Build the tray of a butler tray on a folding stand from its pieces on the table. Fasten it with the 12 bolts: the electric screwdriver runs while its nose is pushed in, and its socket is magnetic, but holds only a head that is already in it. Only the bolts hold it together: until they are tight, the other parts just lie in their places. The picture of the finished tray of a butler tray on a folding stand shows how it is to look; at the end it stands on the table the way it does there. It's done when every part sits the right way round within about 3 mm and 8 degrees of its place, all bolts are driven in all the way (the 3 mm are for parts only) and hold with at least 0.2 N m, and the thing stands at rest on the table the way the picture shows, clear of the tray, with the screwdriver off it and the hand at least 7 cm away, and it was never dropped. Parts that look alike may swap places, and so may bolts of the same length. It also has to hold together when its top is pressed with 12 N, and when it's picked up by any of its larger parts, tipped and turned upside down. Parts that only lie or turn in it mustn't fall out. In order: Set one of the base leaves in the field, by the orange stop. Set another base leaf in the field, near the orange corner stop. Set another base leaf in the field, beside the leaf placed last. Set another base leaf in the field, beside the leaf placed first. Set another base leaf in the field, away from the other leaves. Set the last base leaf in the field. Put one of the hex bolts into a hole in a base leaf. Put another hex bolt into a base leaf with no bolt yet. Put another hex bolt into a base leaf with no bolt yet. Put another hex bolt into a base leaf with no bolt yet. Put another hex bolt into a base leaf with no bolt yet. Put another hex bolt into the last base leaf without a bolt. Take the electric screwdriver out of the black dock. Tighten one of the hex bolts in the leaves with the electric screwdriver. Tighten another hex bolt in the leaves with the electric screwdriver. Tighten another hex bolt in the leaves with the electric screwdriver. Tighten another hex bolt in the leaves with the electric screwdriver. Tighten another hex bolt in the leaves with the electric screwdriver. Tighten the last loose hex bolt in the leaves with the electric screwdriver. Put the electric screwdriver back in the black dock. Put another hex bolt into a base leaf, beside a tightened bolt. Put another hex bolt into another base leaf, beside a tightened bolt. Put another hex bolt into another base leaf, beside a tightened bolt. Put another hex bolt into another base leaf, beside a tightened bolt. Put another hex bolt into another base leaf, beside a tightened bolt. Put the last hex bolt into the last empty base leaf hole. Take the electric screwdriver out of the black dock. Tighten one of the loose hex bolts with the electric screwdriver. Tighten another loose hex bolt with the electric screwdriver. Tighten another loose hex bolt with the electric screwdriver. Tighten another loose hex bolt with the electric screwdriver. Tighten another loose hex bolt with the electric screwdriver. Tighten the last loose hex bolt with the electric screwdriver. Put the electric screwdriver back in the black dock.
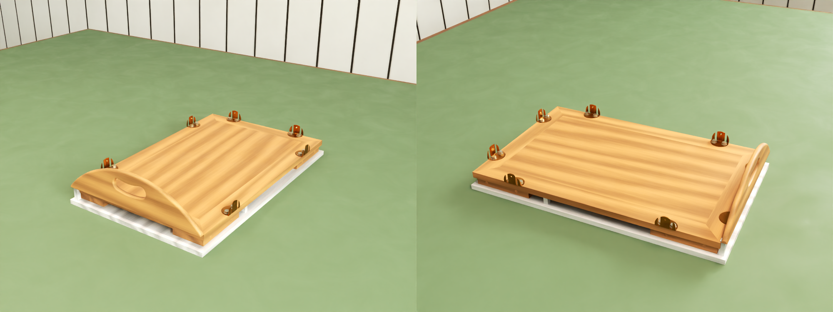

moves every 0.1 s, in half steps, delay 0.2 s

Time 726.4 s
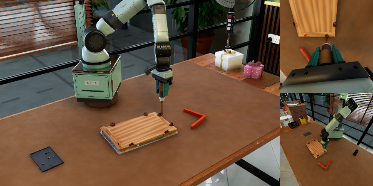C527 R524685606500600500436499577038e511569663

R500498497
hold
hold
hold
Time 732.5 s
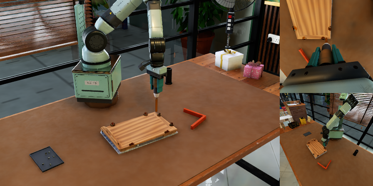C527 R517680609499600500436500577038e506563665

hold
hold
R500500500
hold
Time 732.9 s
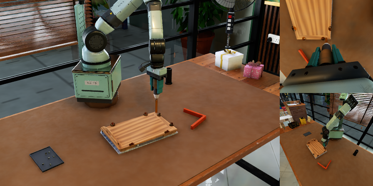C527 R518682608499600500436499577038e507564664

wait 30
R500494500
R500488500
R502484501
R504486498
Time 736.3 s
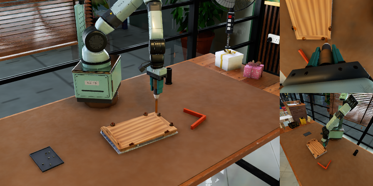C527 R518682608499600500436499577038e507564664

R508490499
R512492497
R514494498
R515496496
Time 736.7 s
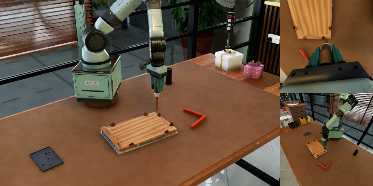C527 R518679608499600500436499577038e506563665

R512498497
R513500495
R513502495
R512506497
